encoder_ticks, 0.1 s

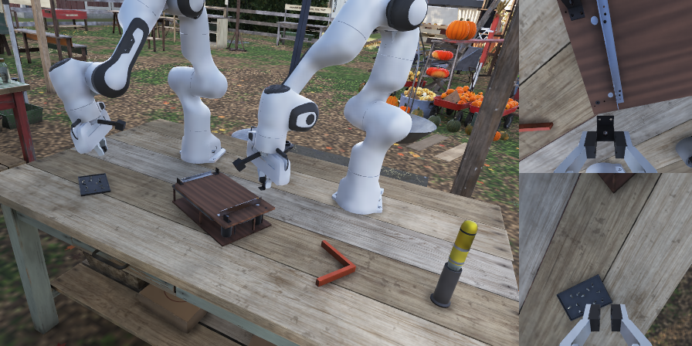R joints 6 7 -15 134 16 54 43, 521 -402 176, -19 23 -95, 88 47 -7, 11. L joints 36 -7 -1 157 3 28 -1, 383 124 163, 1 -4 -100, -57 -82 3, 19. Camera 1263 511 648, -82 -38 -43, -45 89 8
2115,2122,1881,3572,2235,2668,2533,11,2462,1967,2042,3834,2085,2371,2031,19

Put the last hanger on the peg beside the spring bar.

2087,2148,1859,3572,2185,2618,2433,8,2447,1977,2053,3855,2069,2349,2127,0
